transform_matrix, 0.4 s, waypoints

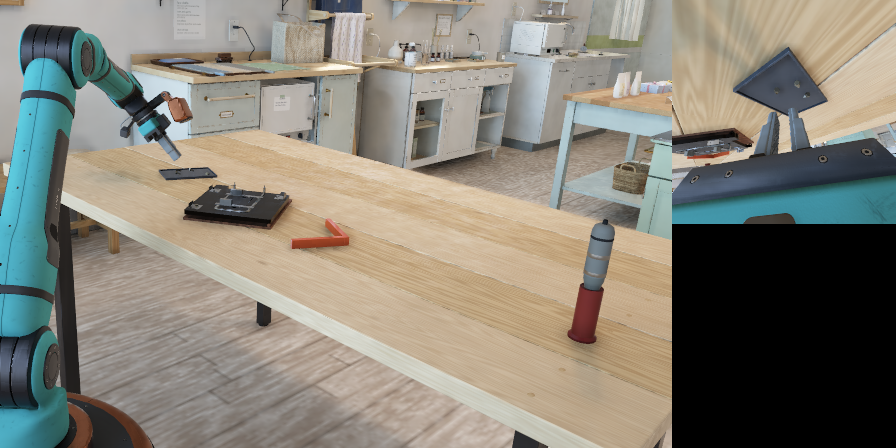R 769 506 819, 43 -45 -78, 73 68 0, 15. Base. Camera -366 -1097 1297, 72 62 -32, 67 -74 7
matrix: -0.536 0.729 0.426 0.769 0.570 0.685 -0.455 0.506 -0.624 -0.001 -0.782 0.819; gripper: 0.015
base: 0.000 0.000 0.000

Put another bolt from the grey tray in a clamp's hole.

matrix: -0.337 0.851 0.402 0.765 0.542 0.525 -0.656 0.507 -0.770 -0.003 -0.638 0.800
